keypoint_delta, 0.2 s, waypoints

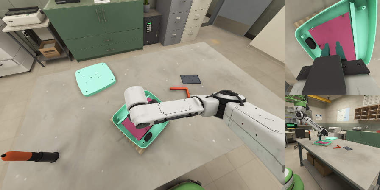R -24 520 181, 0 100 -1, -60 0 80, 24. Base. Head -20 56. Camera 1361, 0 83 56, 100 0 0

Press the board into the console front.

R517500500489501495511500507 B500500500
